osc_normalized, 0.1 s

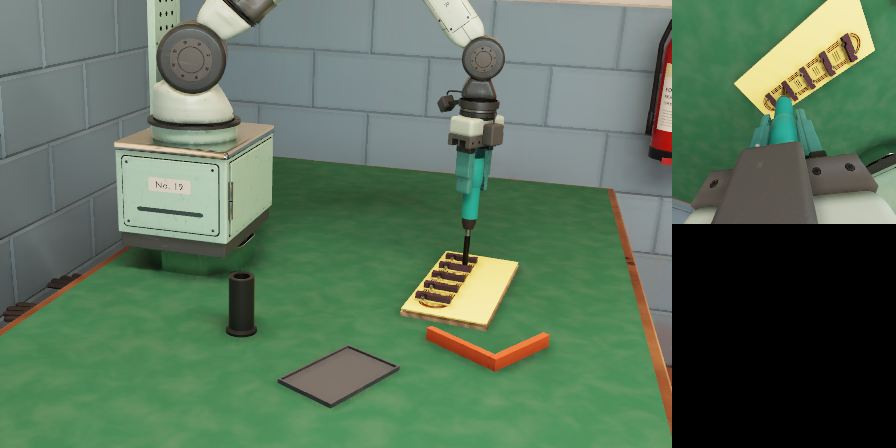R 486 67 176, 0 -2 -100, -55 -83 1, 34. Camera 577 -1385 552, -21 93 -31, 97 24 4

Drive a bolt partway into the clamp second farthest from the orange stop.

[0.000, 0.000, -0.011, 0.000, 0.000, 0.000, 0.99]
